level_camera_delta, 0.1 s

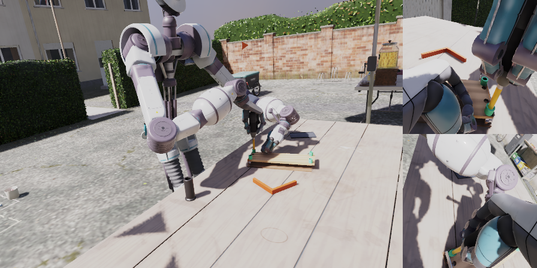R 220 431 1316, -9 99 -6, 92 11 37, 18, tips 23 39 153, 34 75 154, 8 81 153. L 262 548 1296, -64 77 9, 14 0 99, 0, tips 24 -49 133, 28 -65 135, 9 -55 81. Base. Camera 1352, -3 31 95, 99 11 0

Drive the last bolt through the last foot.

R499502500500500500485t501524492i498495498m499479489 L500500500500500500501t500498499i501503498m500500500 B500500500
